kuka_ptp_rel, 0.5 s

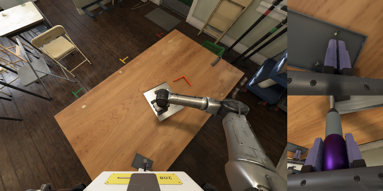R joints 54 33 -89 108 66 -91 48, 369 -128 196, -23 -11 -97, 48 -88 -1, 36. L joints -25 16 -77 97 -46 -69 75, -12 -17 22, 40 -10 -91, -25 -97 0, 2. Torso joints 520. Base. Head 0 69. Camera 216 0 883, 36 0 -93, 0 -100 0

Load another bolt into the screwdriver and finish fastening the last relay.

R: PTP_REL {A1 -0.06, A2 -0.07, A3 -0.03, A4 -0.09, A5 -0.07, A6 0.05, A7 0.00}
R: GRIP(0.1)
L: GRIP(0.1)
